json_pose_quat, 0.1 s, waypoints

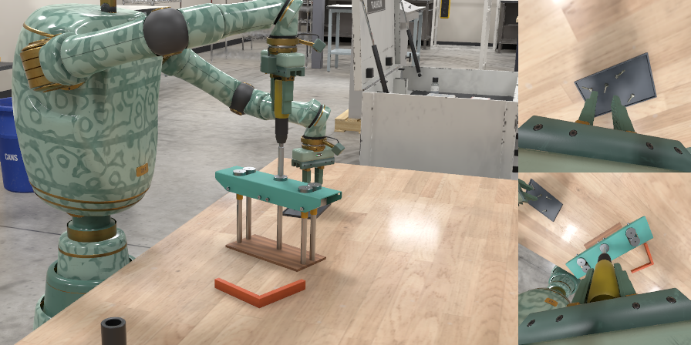R 525 -42 339, 0 0 -100, 76 -65 0, 34. L 505 306 48, 0 0 -100, -60 -80 0, 26. Base. Camera 1033 -1607 635, -32 91 -26, 94 34 1
{"right": {"position": [0.525, -0.042, 0.339], "rotation": [0.001, 0.907, 0.421, 0.000], "gripper": 0.034}, "left": {"position": [0.505, 0.306, 0.048], "rotation": [0.000, -0.948, 0.317, 0.000], "gripper": 0.026}, "base": [0.000, 0.000, 0.000]}

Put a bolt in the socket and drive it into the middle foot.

{"right": {"position": [0.525, -0.042, 0.333], "rotation": [0.001, 0.907, 0.420, 0.000], "gripper": 0.024}, "left": {"position": [0.506, 0.306, 0.048], "rotation": [0.001, -0.948, 0.317, -0.001]}, "base": [0.000, 0.001, 0.000]}
